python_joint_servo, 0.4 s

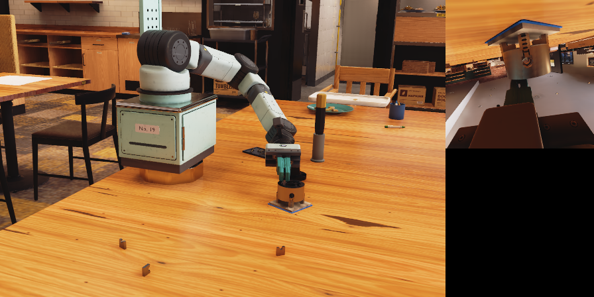R joints -78 101 -55 118 7 22 -61, 383 -94 82, 31 -91 -26, 95 32 0, 4. Camera 705 -1314 498, -36 89 -27, 93 38 1
arm.servo_j([-1.362, 1.763, -0.952, 2.065, 0.117, 0.382, -1.062])
arm.gripper.move(0.004)

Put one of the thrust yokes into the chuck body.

arm.servo_j([-1.362, 1.773, -0.945, 2.056, 0.120, 0.386, -1.053])
arm.gripper.move(0.000)
